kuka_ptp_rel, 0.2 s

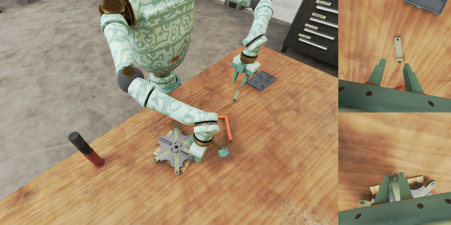R joints 81 27 -86 52 101 -92 34, 626 -282 43, 4 -9 -99, 34 -93 10, 17. L joints 85 35 -92 99 107 -91 4, 490 128 96, 0 -11 -99, 100 5 -1, 39. Torso joints 293. Base. Camera 806 -522 712, -51 34 -79, 63 77 -7

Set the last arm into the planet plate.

R: PTP_REL {A1 -0.27, A2 -0.17, A3 0.05, A4 -0.41, A5 -0.27, A6 0.38, A7 -0.34}
R: GRIP(0.1)
L: PTP_REL {A1 0.15, A2 -1.50, A3 -2.81, A4 -2.12, A5 -1.29, A6 -0.55, A7 11.49}
